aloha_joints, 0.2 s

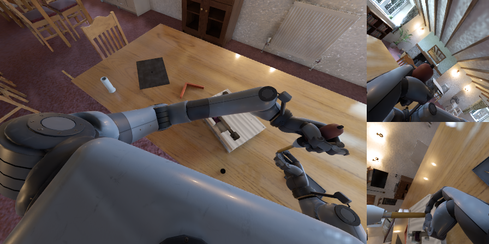R joints -54 45 11 133 121 -17 34, 364 -282 147, 52 85 3, 74 -44 -51, 0, tips 18 38 107, 24 50 109, 6 44 67, -13 42 60. L joints 44 3 -51 92 113 -49 26, 305 -307 327, -90 -42 3, -43 90 -3, 0, tips 38 -58 105, 24 -36 71, 6 -35 70, -12 -31 65. Torso joints 673. Base. Head 21 62. Camera 110 22 649, 44 17 -88, 36 -93 0
[0.767, 0.054, -0.882, 1.612, 1.968, -0.858, 0.453, 0.00, 0.038, -0.058, 0.105, 0.024, -0.036, 0.071, 0.006, -0.035, 0.070, -0.012, -0.031, 0.065, -0.949, 0.783, 0.194, 2.329, 2.103, -0.305, 0.585, 0.00, 0.018, 0.038, 0.107, 0.024, 0.050, 0.109, 0.006, 0.044, 0.067, -0.013, 0.042, 0.060, 0.673, 0.000, 0.000, 0.000, 0.366, 1.086]

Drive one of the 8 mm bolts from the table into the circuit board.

[0.768, 0.056, -0.883, 1.617, 1.966, -0.855, 0.458, 0.00, 0.037, -0.062, 0.103, 0.025, -0.044, 0.057, 0.006, -0.043, 0.056, -0.013, -0.041, 0.054, -0.952, 0.779, 0.193, 2.330, 2.102, -0.307, 0.582, 0.00, 0.019, 0.039, 0.106, 0.024, 0.049, 0.108, 0.006, 0.044, 0.070, -0.013, 0.041, 0.062, 0.673, 0.000, 0.000, 0.000, 0.366, 1.086]
